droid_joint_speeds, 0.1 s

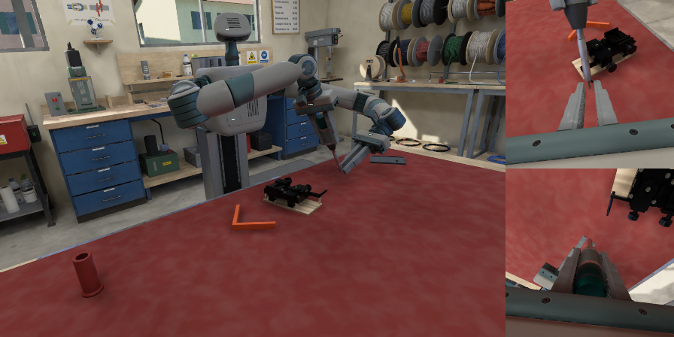R joints 89 26 -75 100 -86 80 -33, 612 16 219, 7 41 -91, -94 -27 -19, 34. L joints 70 42 -76 88 -54 62 -70, 623 80 104, -14 -82 -55, -98 17 0, 17. Torso joints 615. Base. Camera 1245 -705 481, -79 51 -35, 57 82 -7

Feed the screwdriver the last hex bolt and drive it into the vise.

[0.13, 0.10, 0.09, 0.06, 0.20, 0.19, -0.26, 1.00, 0.16, 0.32, -0.12, 0.20, -0.05, -0.05, 0.71, 0.87, 0.001, 0.000, 0.000, 0.00]
